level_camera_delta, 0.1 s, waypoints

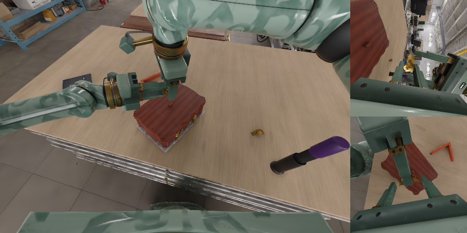R -21 279 297, -8 98 16, -30 -18 94, 67. L -37 293 294, 93 17 34, 22 -97 -11, 25. Base. Head 0 56. Camera 526, 0 83 56, 100 0 0

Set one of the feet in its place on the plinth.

R500501501500500500500 L500500500500500501494 B500500500 E503498
